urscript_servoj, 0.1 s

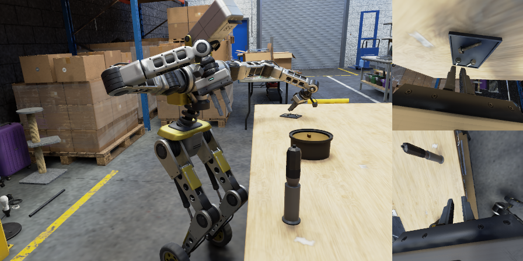R joints 119 75 -95 125 -90 88 -71, 409 -299 257, 43 0 -90, -78 -50 -37, 19. L joints 73 86 -99 61 -102 102 146, 176 680 44, -67 11 -73, -16 -99 0, 10. Torso joints 329. Base. Camera 970 -1031 467, -66 70 -28, 74 67 -6
servoj([2.0754, 1.3164, -1.6558, 2.1765, -1.5682, 1.5437, -1.2398]) # right
rq_move(211) # right
servoj([1.2757, 1.4991, -1.7356, 1.0636, -1.7820, 1.7808, 2.5474]) # left
rq_move(231) # left
set_torso([0.329])
set_base([0.000, 0.000, 0.0000])

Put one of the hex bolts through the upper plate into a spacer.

servoj([1.2705, 1.4974, -1.7382, 1.0604, -1.7782, 1.7738, 2.5476]) # left
set_base([0.000, 0.000, -0.0003])
